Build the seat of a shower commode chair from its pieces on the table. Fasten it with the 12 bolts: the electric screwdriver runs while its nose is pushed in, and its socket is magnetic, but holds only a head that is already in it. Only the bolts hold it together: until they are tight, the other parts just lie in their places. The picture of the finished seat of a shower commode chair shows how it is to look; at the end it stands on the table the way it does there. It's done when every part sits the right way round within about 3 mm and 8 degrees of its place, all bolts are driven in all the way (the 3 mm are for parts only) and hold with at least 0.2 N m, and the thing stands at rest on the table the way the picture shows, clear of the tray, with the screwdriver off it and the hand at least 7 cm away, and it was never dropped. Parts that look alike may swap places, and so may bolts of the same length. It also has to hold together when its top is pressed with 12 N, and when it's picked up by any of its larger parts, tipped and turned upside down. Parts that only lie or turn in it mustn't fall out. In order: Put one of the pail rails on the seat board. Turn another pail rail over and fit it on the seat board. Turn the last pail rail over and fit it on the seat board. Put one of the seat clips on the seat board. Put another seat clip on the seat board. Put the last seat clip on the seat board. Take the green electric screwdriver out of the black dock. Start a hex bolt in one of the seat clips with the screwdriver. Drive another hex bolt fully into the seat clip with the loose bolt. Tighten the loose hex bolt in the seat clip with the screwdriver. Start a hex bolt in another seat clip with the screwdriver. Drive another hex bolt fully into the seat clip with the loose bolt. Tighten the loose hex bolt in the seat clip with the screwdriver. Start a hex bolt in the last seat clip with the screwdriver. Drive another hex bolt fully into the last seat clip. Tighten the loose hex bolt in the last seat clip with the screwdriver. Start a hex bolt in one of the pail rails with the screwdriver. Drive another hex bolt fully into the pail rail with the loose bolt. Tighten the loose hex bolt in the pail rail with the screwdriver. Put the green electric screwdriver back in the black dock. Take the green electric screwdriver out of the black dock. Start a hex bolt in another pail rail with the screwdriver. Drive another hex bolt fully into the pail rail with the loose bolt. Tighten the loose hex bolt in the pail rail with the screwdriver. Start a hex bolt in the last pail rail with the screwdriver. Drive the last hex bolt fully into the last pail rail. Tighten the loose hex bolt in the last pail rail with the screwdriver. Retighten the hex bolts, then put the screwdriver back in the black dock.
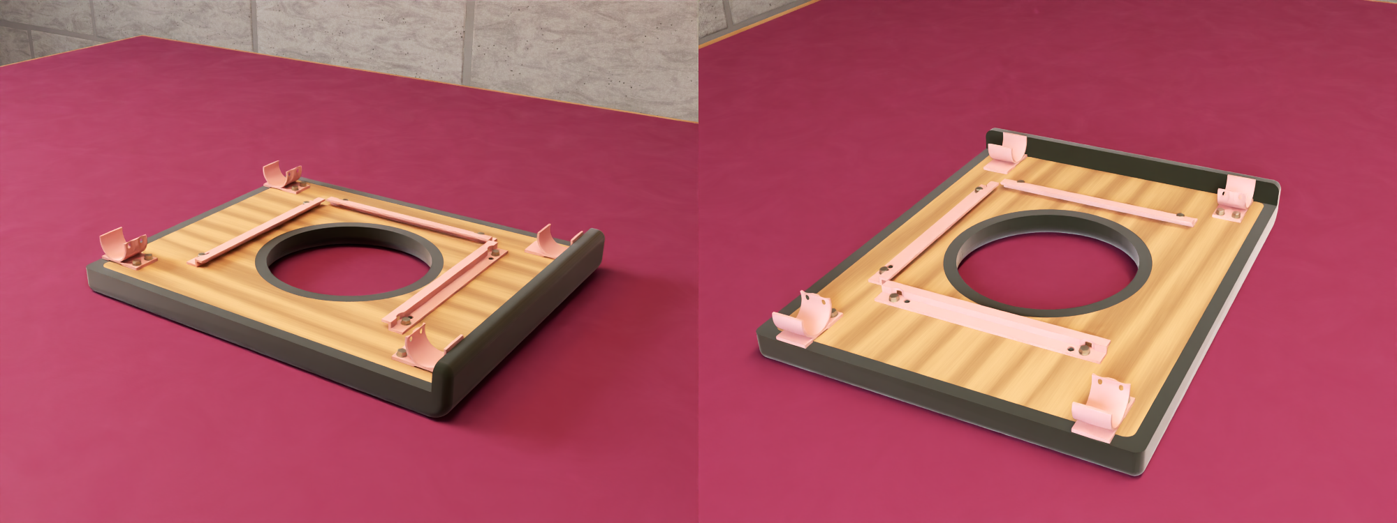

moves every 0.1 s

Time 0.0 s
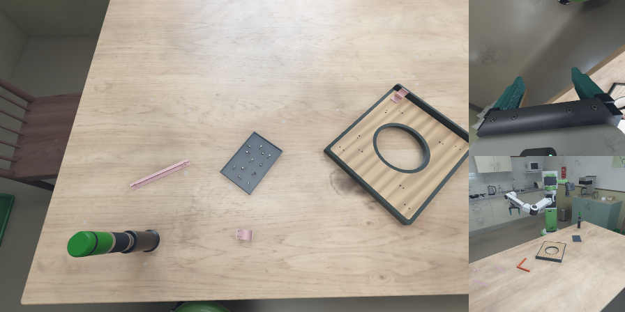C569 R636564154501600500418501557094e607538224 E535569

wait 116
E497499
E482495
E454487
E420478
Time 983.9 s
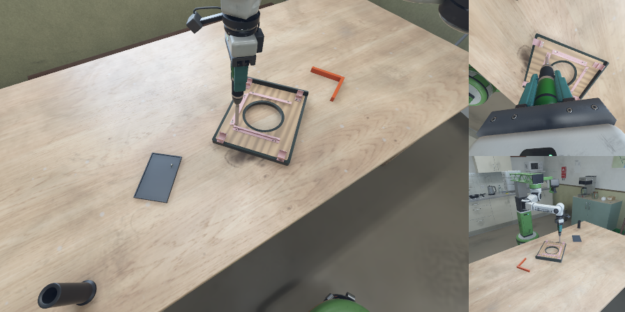C559 R498587354498600499482501598031e576524324 E469559

hold
hold
hold
hold
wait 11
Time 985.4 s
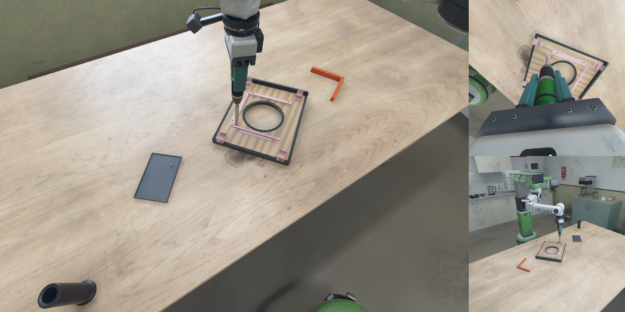C559 R498587354498600499483501598031e576524324 E469559

hold
hold
hold
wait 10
R501499500
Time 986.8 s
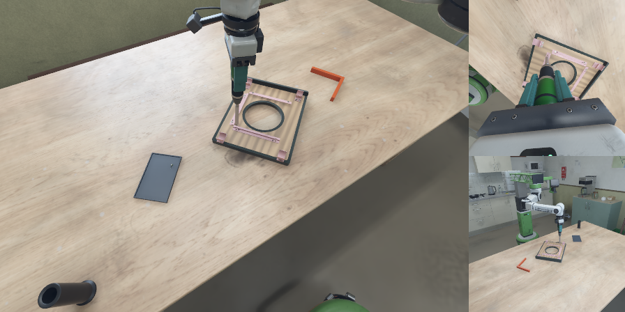C559 R498587354498600499483501598031e576524324 E469559

R500500500
R500501500
R499502501
R500504501
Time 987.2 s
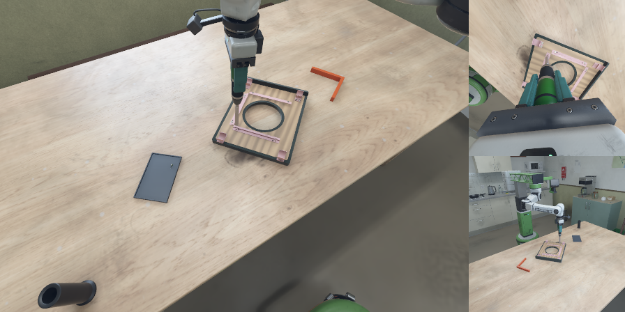C559 R498588355498600499483501598031e575524324 E469559

R499505500
R499505500
R500504500
R500504500
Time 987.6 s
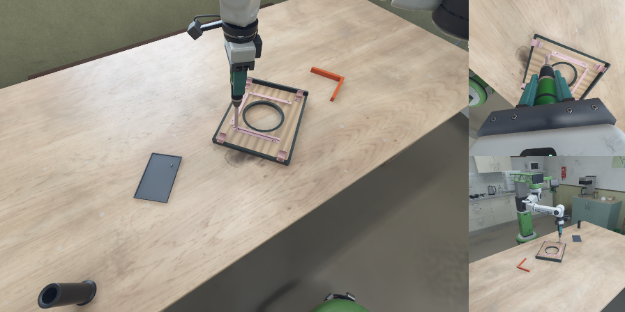C559 R498591355498600499483501598031e575526324 E469559

R500504499
R500504499
R500503499
R500503500
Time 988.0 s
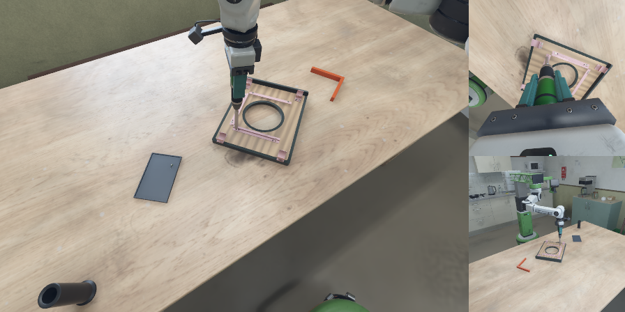C559 R498593355498600499483501598031e575527324 E469559

R500503500
R500503500
R500502500
hold
R500499500
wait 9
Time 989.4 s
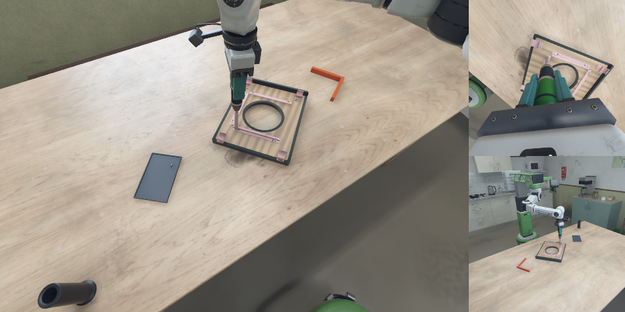C559 R498594355499600499483501598031e575528324 E469559

R500499501
R500500502
R500500500
R499500498
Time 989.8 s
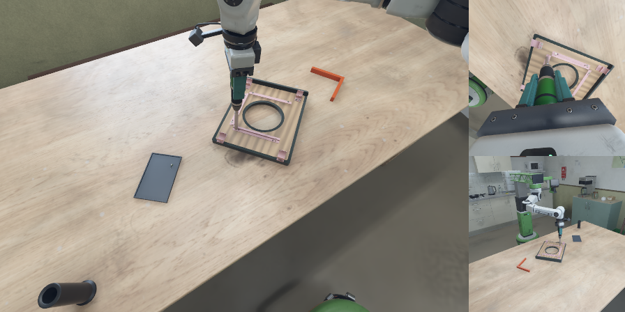C559 R498594355499600498483501598031e574528324 E469559

R500500498
R502500500
R502500501
R498500501
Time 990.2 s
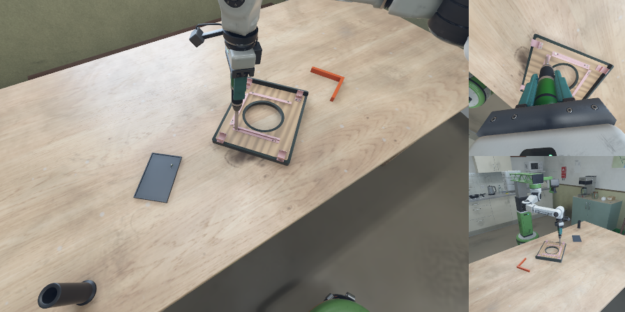C559 R498594355498600499483501598031e575528324 E469559

R498500500
R500500497
R502501497
hold
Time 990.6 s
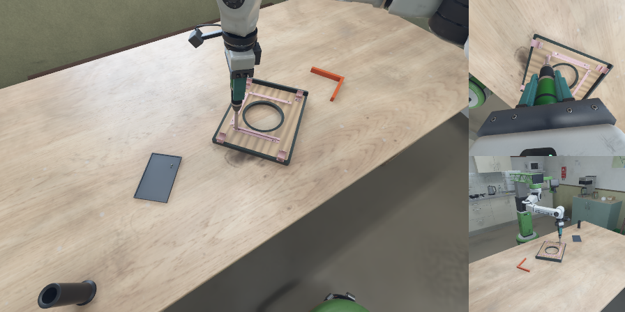C559 R498594354498600500483500598031e575528324 E469559

R500503500
R500505501
R499505501
hold
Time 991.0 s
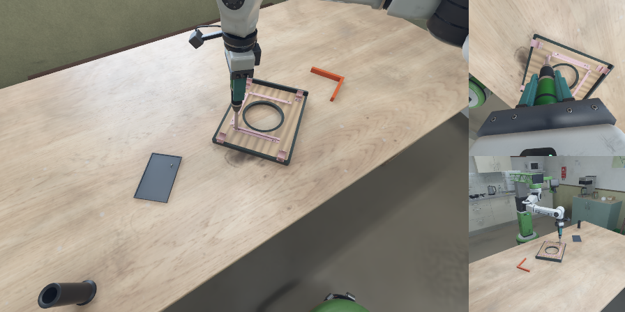C559 R498595355499600499483501598031e575528324 E469559

R499504500
hold
hold
hold
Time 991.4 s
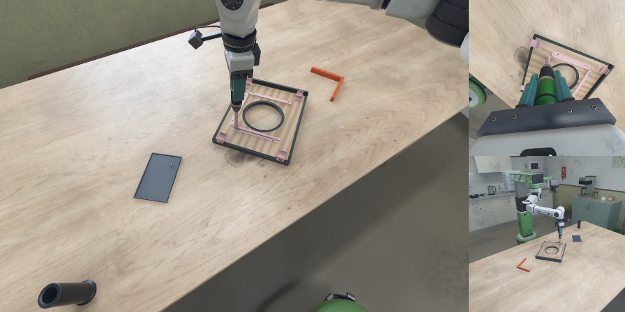C559 R497595355499600499483501598031e574528324 E469559

hold
hold
hold
hold
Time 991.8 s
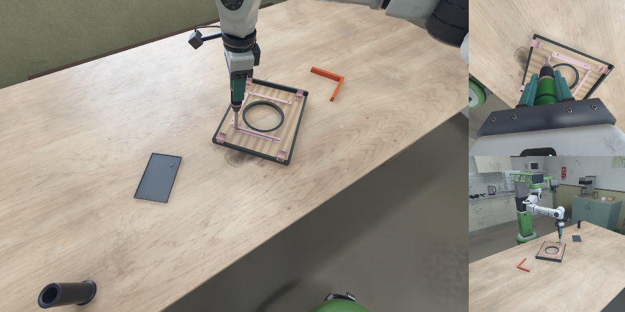C559 R497595355499600499483501598031e574528324 E469559

hold
hold
hold
hold
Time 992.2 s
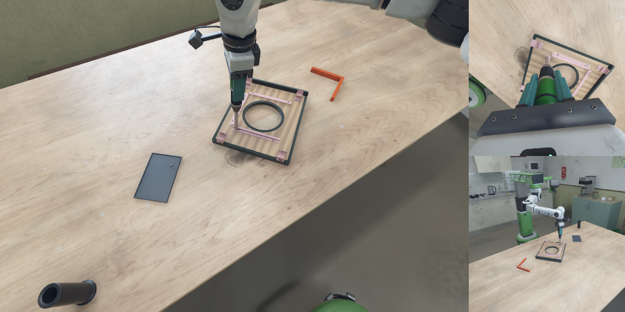C559 R497595355499600499483501598031e574528324 E469559

hold
hold
R500502500
R501500500
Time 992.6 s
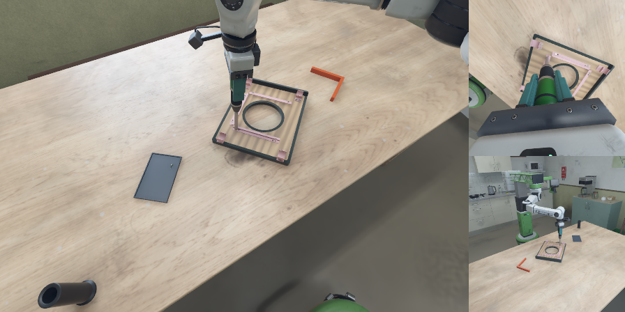C559 R497595355499600499483501598031e574528324 E469559

R501499499
R500498499
R500498500
hold
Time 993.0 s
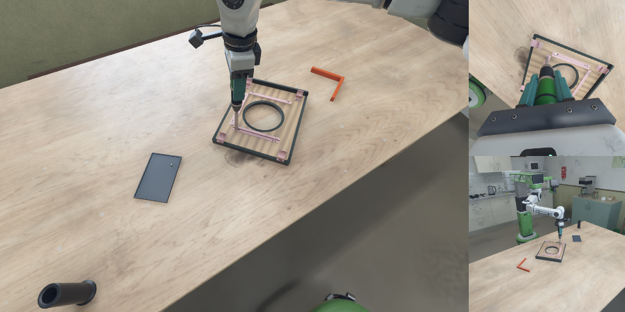C559 R498594355499600499483500598031e575528324 E469559

hold
hold
hold
hold
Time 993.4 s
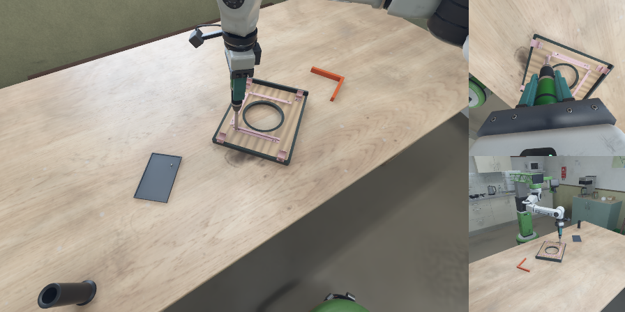C559 R498594355498600499483501598031e575528324 E469559

hold
hold
hold
hold
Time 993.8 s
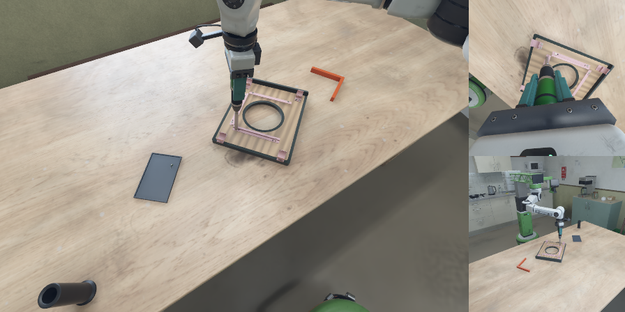C559 R498594355498600499483501598031e575528324 E469559

hold
hold
hold
hold
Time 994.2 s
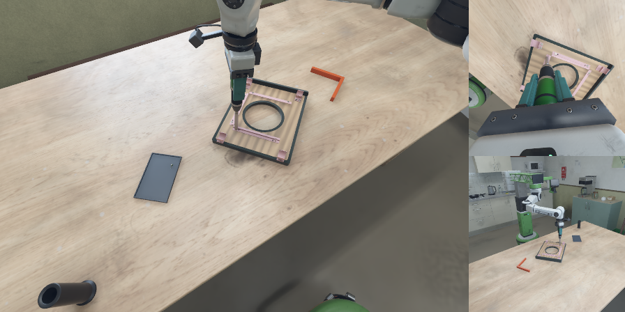C559 R498594355498600499483501598031e575528324 E469559

hold
hold
hold
hold
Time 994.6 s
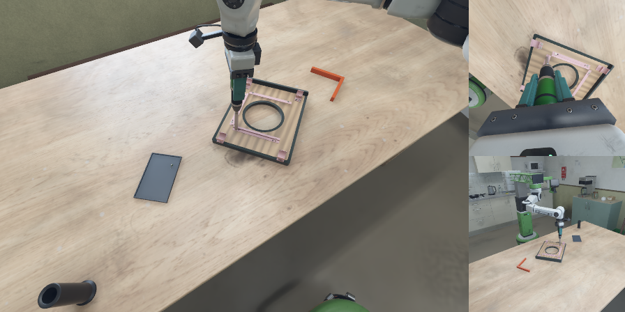C559 R498594355498600499483501598031e575528324 E469559

hold
R500499498501500500500
R501499496502500501500
R503500492505500502500
